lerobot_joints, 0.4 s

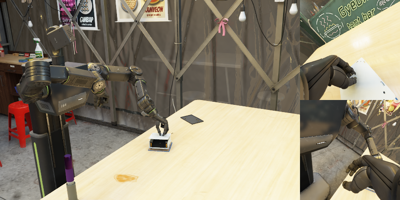R joints 121 27 -112 124 -35 41 151, 275 33 307, -29 -7 -96, -22 98 -1, 21, tips 12 22 104, 20 56 105, 5 56 105, -9 34 55, -18 33 50. L joints 49 74 -78 118 25 -55 93, 474 324 79, 9 -14 -99, -92 -40 -3, 4, tips 13 -30 105, 20 -46 106, 5 -47 105, -8 -36 47, -18 -35 43. Torso joints 725. Base. Camera 1398 -1080 837, -55 77 -31, 82 57 -5
{"right_j1.pos": 121.2, "right_j2.pos": 26.6, "right_j3.pos": -111.9, "right_j4.pos": 124.0, "right_j5.pos": -35.0, "right_j6.pos": 41.1, "right_j7.pos": 150.8, "right_grip.pos": 26, "right_thumb_x.pos": 12.5, "right_thumb_y.pos": 22.4, "right_thumb_z.pos": 104.0, "right_index_x.pos": 19.6, "right_index_y.pos": 55.6, "right_index_z.pos": 105.1, "right_middle_x.pos": 5.2, "right_middle_y.pos": 55.6, "right_middle_z.pos": 105.0, "right_ring_x.pos": -8.7, "right_ring_y.pos": 33.8, "right_ring_z.pos": 55.3, "right_little_x.pos": -17.6, "right_little_y.pos": 32.5, "right_little_z.pos": 49.7, "left_j1.pos": 48.8, "left_j2.pos": 74.5, "left_j3.pos": -78.2, "left_j4.pos": 118.1, "left_j5.pos": 25.5, "left_j6.pos": -55.2, "left_j7.pos": 92.5, "left_grip.pos": 4, "left_thumb_x.pos": 13.3, "left_thumb_y.pos": -30.3, "left_thumb_z.pos": 104.6, "left_index_x.pos": 20.5, "left_index_y.pos": -46.3, "left_index_z.pos": 106.0, "left_middle_x.pos": 5.3, "left_middle_y.pos": -46.8, "left_middle_z.pos": 105.4, "left_ring_x.pos": -8.3, "left_ring_y.pos": -36.0, "left_ring_z.pos": 47.1, "left_little_x.pos": -18.1, "left_little_y.pos": -34.9, "left_little_z.pos": 42.7, "t1.pos": 724.6, "forward.pos": 0.0, "left.pos": 0.0, "turn_left.pos": 0.0}

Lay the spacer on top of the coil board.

{"right_j1.pos": 121.2, "right_j2.pos": 26.6, "right_j3.pos": -111.9, "right_j4.pos": 124.0, "right_j5.pos": -35.0, "right_j6.pos": 41.2, "right_j7.pos": 150.8, "right_grip.pos": 26, "right_thumb_x.pos": 12.5, "right_thumb_y.pos": 22.5, "right_thumb_z.pos": 104.0, "right_index_x.pos": 19.5, "right_index_y.pos": 55.9, "right_index_z.pos": 104.9, "right_middle_x.pos": 5.2, "right_middle_y.pos": 55.7, "right_middle_z.pos": 105.0, "right_ring_x.pos": -8.7, "right_ring_y.pos": 34.3, "right_ring_z.pos": 54.9, "right_little_x.pos": -17.4, "right_little_y.pos": 32.5, "right_little_z.pos": 49.6, "left_j1.pos": 48.5, "left_j2.pos": 74.3, "left_j3.pos": -78.1, "left_j4.pos": 117.7, "left_j5.pos": 25.3, "left_j6.pos": -54.9, "left_j7.pos": 92.7, "left_grip.pos": 0, "left_thumb_x.pos": 15.0, "left_thumb_y.pos": -41.1, "left_thumb_z.pos": 101.4, "left_index_x.pos": 19.1, "left_index_y.pos": -40.8, "left_index_z.pos": 104.0, "left_middle_x.pos": 5.0, "left_middle_y.pos": -42.4, "left_middle_z.pos": 103.7, "left_ring_x.pos": -8.4, "left_ring_y.pos": -36.2, "left_ring_z.pos": 47.0, "left_little_x.pos": -17.7, "left_little_y.pos": -34.5, "left_little_z.pos": 43.0, "t1.pos": 724.6, "forward.pos": -0.1, "left.pos": 0.1, "turn_left.pos": 0.0}
